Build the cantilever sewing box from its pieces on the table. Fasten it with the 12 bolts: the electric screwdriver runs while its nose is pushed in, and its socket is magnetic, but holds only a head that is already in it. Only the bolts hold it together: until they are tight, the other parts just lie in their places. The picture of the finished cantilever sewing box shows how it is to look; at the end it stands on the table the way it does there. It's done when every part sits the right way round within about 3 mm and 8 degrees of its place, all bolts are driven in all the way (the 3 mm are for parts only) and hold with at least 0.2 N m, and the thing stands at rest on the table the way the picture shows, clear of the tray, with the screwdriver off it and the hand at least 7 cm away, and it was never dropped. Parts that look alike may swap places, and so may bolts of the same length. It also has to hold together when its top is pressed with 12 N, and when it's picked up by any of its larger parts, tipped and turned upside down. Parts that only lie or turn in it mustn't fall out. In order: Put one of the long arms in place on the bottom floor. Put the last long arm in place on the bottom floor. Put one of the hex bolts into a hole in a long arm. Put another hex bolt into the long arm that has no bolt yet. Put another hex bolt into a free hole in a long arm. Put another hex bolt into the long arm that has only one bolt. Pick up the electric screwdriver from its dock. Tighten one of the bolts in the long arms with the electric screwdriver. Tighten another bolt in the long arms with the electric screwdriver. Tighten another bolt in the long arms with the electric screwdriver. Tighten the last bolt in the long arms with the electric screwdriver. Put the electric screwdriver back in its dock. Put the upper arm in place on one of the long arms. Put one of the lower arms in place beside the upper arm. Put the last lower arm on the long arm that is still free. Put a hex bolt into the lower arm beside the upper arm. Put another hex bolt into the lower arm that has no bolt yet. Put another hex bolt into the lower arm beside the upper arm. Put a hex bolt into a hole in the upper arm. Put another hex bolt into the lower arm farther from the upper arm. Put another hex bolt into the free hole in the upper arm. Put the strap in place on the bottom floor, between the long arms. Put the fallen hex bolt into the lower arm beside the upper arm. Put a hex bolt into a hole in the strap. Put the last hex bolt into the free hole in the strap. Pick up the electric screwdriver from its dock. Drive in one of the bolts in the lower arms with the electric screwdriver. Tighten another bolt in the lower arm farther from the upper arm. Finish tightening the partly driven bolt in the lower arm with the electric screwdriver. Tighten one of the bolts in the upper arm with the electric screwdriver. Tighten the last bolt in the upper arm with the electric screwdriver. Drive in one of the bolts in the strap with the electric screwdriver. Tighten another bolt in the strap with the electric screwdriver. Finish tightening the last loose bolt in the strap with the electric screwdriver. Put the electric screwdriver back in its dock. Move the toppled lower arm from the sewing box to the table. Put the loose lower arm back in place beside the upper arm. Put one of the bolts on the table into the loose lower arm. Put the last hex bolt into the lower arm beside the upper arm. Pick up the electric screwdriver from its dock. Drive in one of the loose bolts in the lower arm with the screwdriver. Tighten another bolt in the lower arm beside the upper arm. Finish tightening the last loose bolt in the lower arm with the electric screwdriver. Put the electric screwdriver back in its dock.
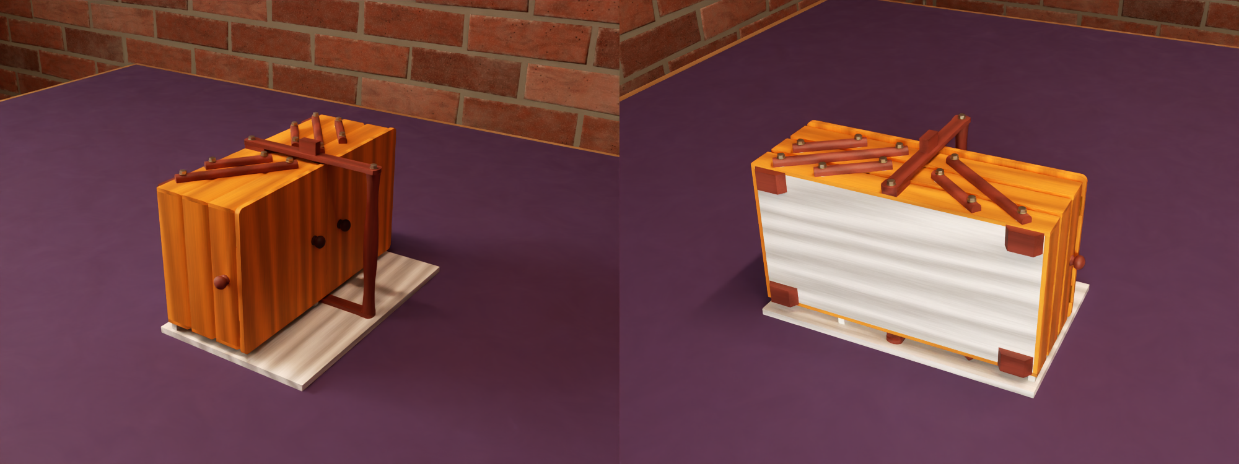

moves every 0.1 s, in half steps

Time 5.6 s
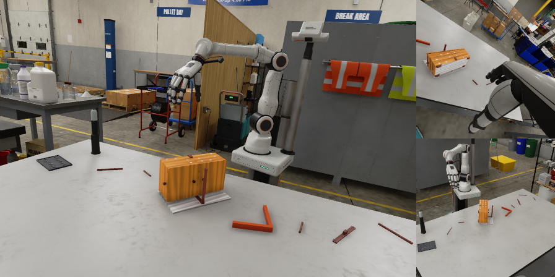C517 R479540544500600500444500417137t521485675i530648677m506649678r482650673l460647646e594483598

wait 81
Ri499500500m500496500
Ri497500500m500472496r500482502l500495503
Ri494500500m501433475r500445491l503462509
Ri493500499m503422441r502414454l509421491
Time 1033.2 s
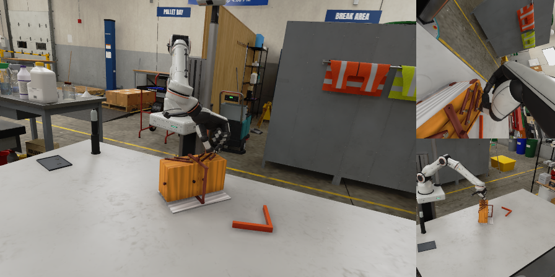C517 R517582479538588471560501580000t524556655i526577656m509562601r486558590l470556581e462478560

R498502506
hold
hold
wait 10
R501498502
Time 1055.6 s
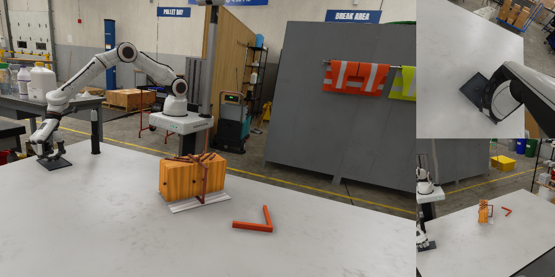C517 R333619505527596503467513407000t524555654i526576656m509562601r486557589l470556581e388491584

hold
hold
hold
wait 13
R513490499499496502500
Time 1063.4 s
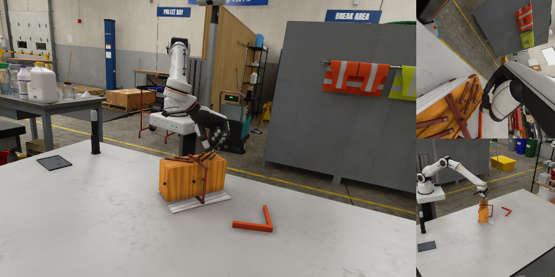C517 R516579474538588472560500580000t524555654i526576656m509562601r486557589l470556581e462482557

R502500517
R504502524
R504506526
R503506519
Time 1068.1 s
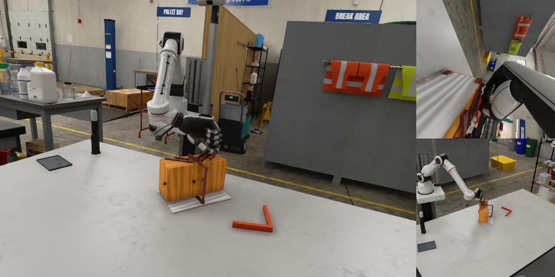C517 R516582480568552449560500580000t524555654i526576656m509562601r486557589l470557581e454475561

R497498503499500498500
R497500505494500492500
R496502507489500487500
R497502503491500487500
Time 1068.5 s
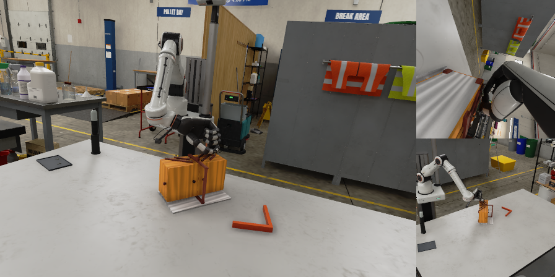C517 R516582480571545446560501580000t524555654i526576656m510562601r486557589l470556581e452476560

R499502502496500493500
hold
hold
R499498502
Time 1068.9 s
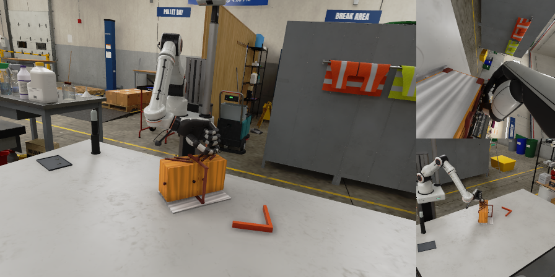C517 R516583480572543446560500580000t524555654i526576656m509562601r486557589l469556581e452477560

hold
hold
hold
hold
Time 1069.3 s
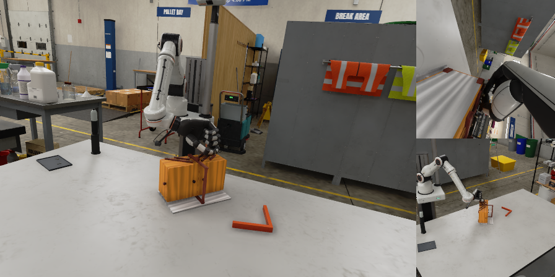C517 R516583480572543446560500580000t524555654i526576656m509562601r486557589l469556581e452477559

hold
R499498502
R500498500
hold
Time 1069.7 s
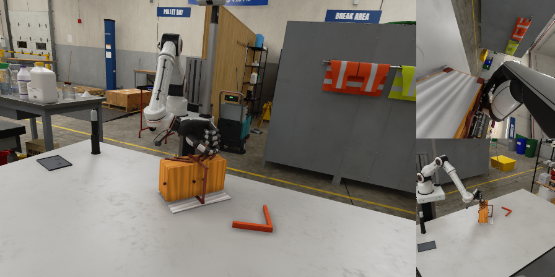C517 R516583480572543446560500580000t524555654i526576656m509562601r486557589l469556581e452478559

hold
hold
hold
hold
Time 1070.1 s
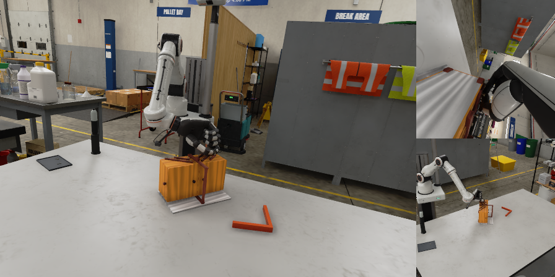C517 R516583480572543446560500580000t524555654i526576656m509562601r486557589l470556581e452478559

hold
hold
Ri500501500m499500501r500500501
Rt500499500i499503500m499500503r500500503l500499502
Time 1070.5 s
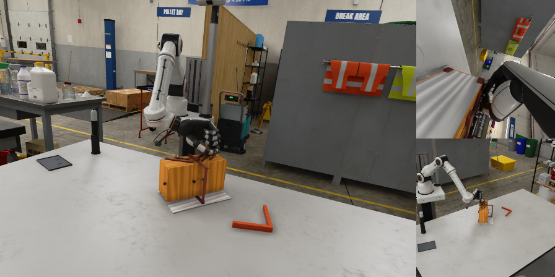C517 R516583480572543446560500580000t524555654i527576656m509562601r486557589l470556581e452478559

Rt500498501i499504501m499500504r500500504l500499503
hold
Rm500500502
Ri500501500
R499496504
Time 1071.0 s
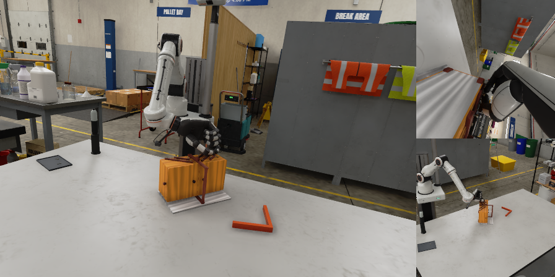C517 R516583480572543446560500580000t524553655i526580657m509562605r486557593l470555584e452478559

R497494505
R494494507
R492494508
R492494506
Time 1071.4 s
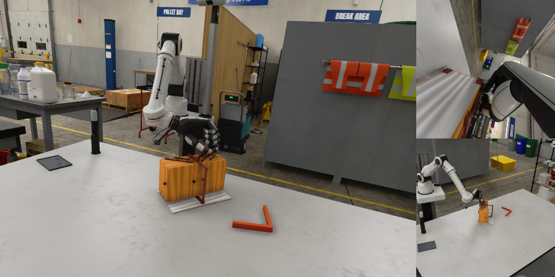C517 R515582481572543446560500580000t524553655i526581657m509562605r486557593l470555584e452477560

R495492505499500502500
R499490502508500510500
R504486499515500520500
R507486498518500525500
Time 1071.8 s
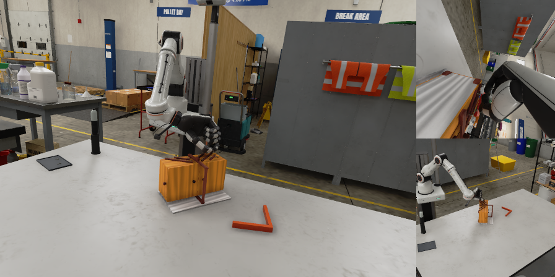C517 R515580481567554450560500580000t524553655i526581657m509562605r486557593l470555584e453474562

R506486500520500528500
R506486500520500528500
R507486498520500526500
R507490498520500526500
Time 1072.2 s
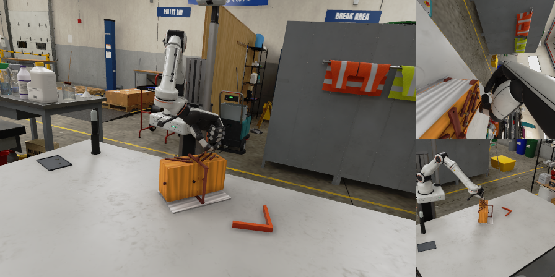C517 R516579480554574460560500580000t524553655i526581657m509562605r486557593l470555584e457473564

R507490498518500525500
R507488498518500525500
R507488496518500527500
R507490496518500527500
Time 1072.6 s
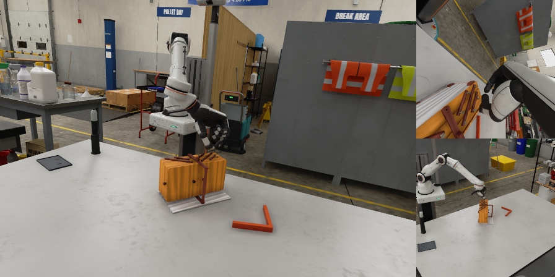C517 R516578480538588472559500581000t524553655i526581657m509562605r486557593l470555584e462476561

R507490498518500525500
R505492497520500526500
R507492498518500525500
R504496499511502515500
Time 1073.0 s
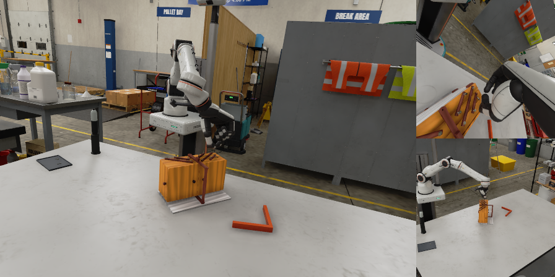C517 R517577479521597485559500581000t524553655i526581657m509562605r486557593l470555584e467484556

hold
hold
hold
hold
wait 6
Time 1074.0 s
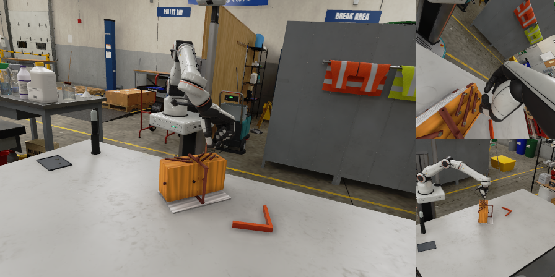C517 R517577479520597485560500580000t524553655i526581657m509562605r486557593l470555584e467484556

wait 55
R499492504t500505500i500496500
R499478504i500495500
R501466504t500505500
R499462504t500501499i500499499
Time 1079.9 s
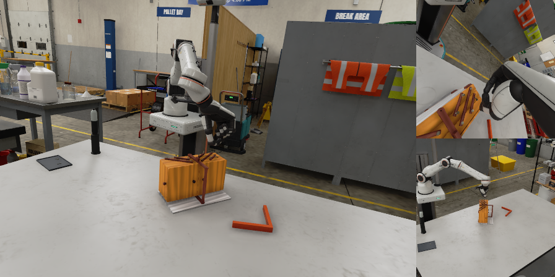C517 R517573479520597485560500580000t524558655i526577657m509562605r486557593l470555584e467483557

R499470504t500501499i500498499m500500498r500500498l501500498
R499482502m500500496r500500497
Rr500501496l500501497
Rm500500497
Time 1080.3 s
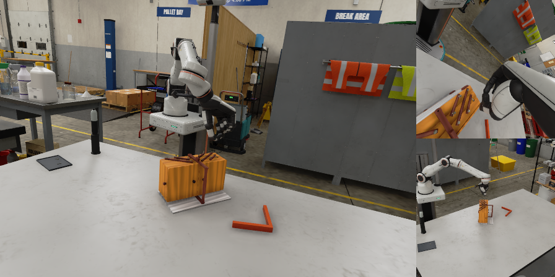C517 R517569480520597485560500580000t524558655i526576657m509562602r486557590l470556582e467482558

Rm500500498
Rl500500499
B500501500
B498509500
B494522500
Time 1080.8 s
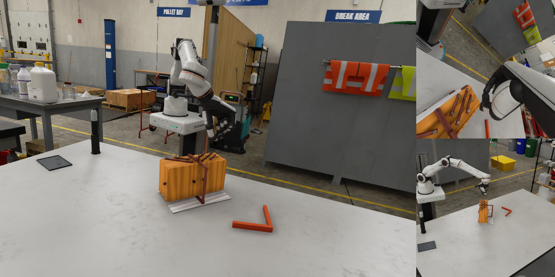C517 R517569479520597485560500580000t524558655i526576657m509562600r486558589l470556580e469482557

B491536500
B488547500
B487554499
B487555499
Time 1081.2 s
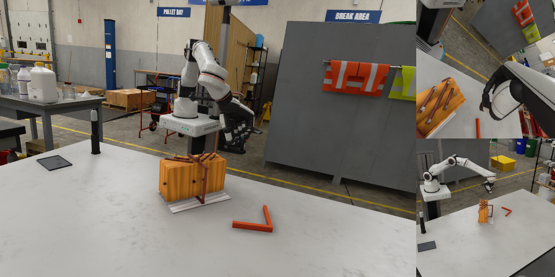C517 R537570472521597485560500580000t524558655i526576657m509562600r486558589l470556580e487482550

B488551500
B489543500
B492532500
B495518500
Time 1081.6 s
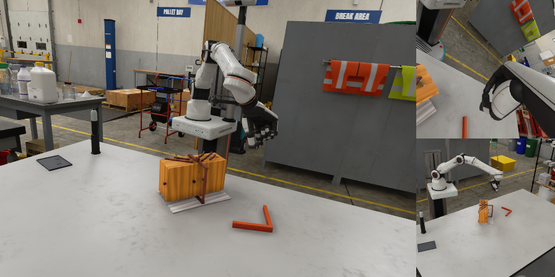C517 R556570465520597485560500580000t524558655i526576657m509562600r486558589l470556580e506482544

hold
hold
hold
hold
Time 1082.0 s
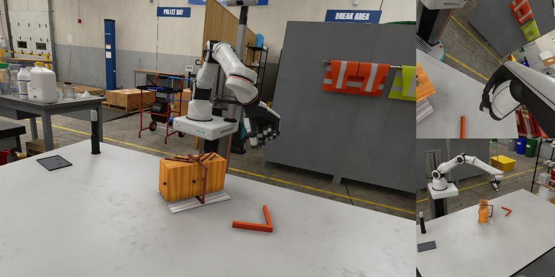C517 R556569465520597485560500580000t524558655i526576657m509562600r486558589l470556580e507482543

hold
hold
hold
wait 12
R497496503
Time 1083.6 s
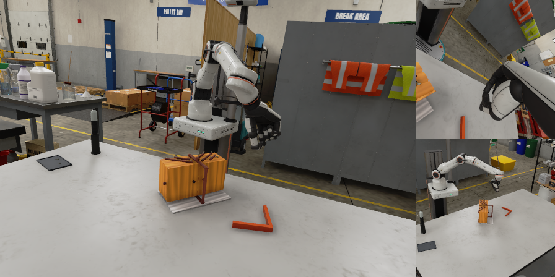C517 R557569465520597485560500580000t524558655i526576657m509562600r486558589l470556580e507482543

R490488506502502507500
R480482507505504514500
R466488510508504518500
R453502513512504526500
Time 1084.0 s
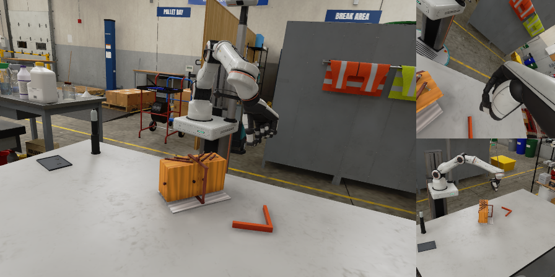C517 R550567467509599489562503579000t524558655i526576657m509562600r486558589l470556580e507482543

R445510513515506529500r500500499
R443512512515506529500
R437512511517506531500
R436512508519506532500
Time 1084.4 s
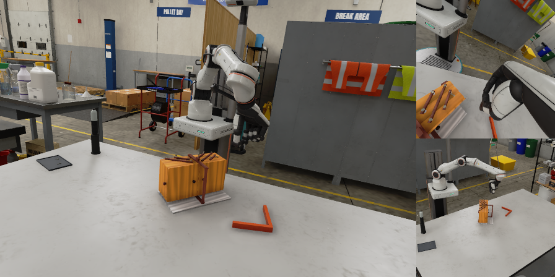C517 R536570469487599502564507576000t524558655i526576657m509562600r486558588l470556580e507487540

R437516511517508531500
R443520512515508531500
R451522512511508528500
R459528508508506525500
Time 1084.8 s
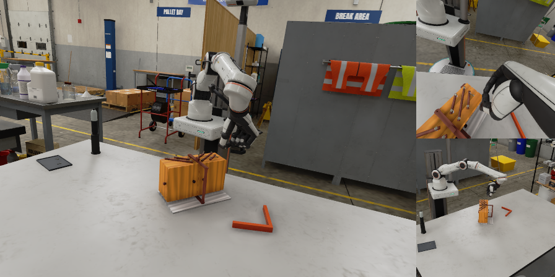C517 R525574471469594512566512574000t524558655i526576657m509562600r486558588l470556580e507495535

R476530506504504516500
R493528504
R499514502499500502500
R499502502
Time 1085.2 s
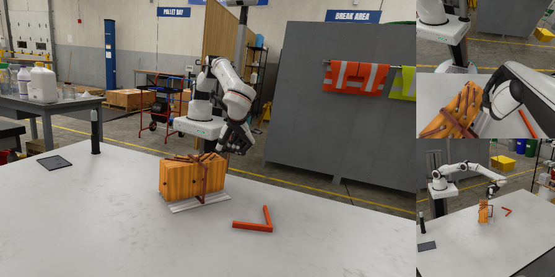C517 R521580471462591515567516573000t524558655i526576657m509562600r486558588l470556580e507498534

hold
hold
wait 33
R499498504
R491498512
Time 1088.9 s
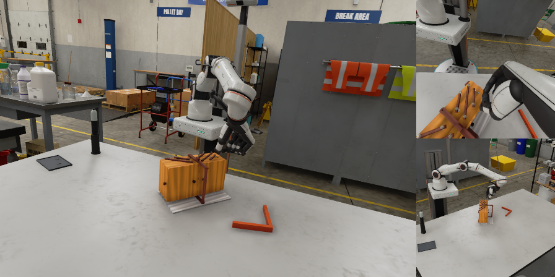C517 R521580471462591515567516573000t524558655i526576657m509562600r486558588l470556580e507498534

R482500520
R481504526
R481508524
R485512519
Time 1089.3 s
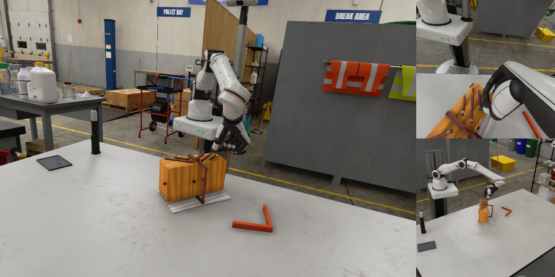C517 R517581476462591515567516573000t524558655i526576657m509562600r486558588l470556580e506492537

R490516514
R496516509
R499510504
R499504504
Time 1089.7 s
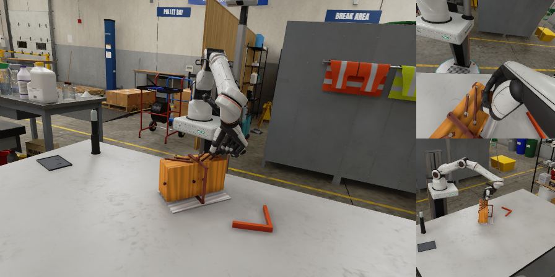C517 R516585477462591515567516573000t524558655i526576657m509562600r486558588l470556580e505491537

R499502504
hold
R499502502
hold
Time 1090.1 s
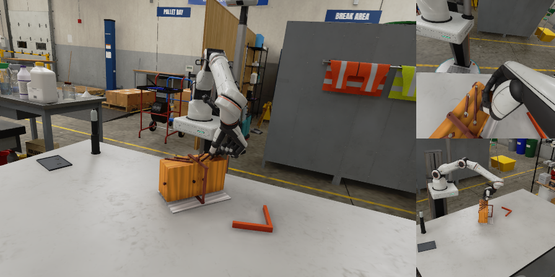C517 R516585477462591515567516573000t524558655i526576657m509562600r486558588l470556580e505491537

hold
hold
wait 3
Rt501502499m500500499
R502498501i501498499m500500498r499500499l500500499
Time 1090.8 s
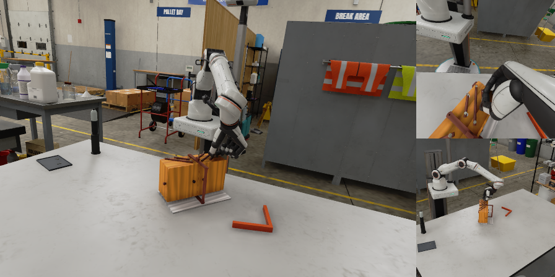C517 R516586477462591515567516573000t524558655i526576657m509562600r486558588l470556580e505491537

R502498499m500500498r499500498
R502498499i500498499m500500498l500501498
R502498501t500502499i500498499
R504498501
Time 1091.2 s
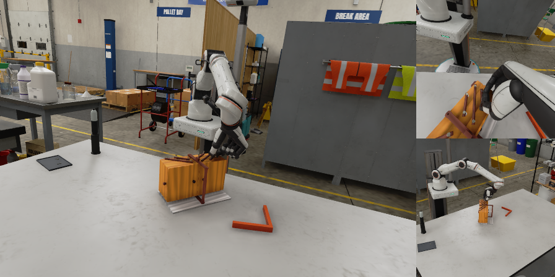C517 R516586477462591515567516573000t524558655i526576656m509562597r485558586l469557578e505492536

R504498499
R502498499
R502498499
R502500499
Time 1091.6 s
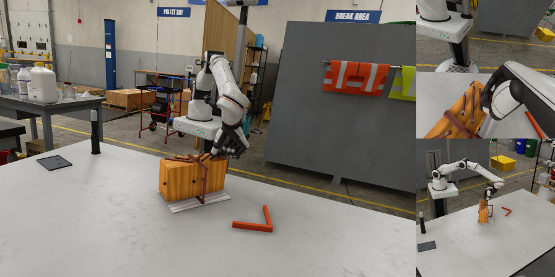C517 R517586476462591515567516573000t524558654i527576656m509562597r485558586l469557578e506493536

R502500499
R502498499
R502498501
R502496501
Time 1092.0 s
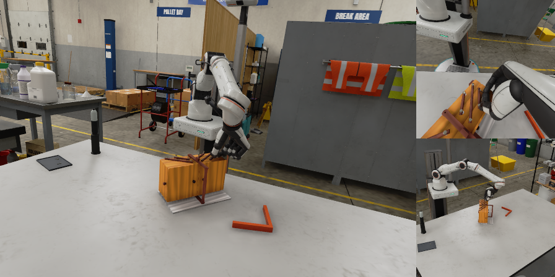C517 R518586475462591515567516573000t524558654i527576656m509562597r485558586l469557578e506495535

R502496499
R502498499
R504500499
R504498499
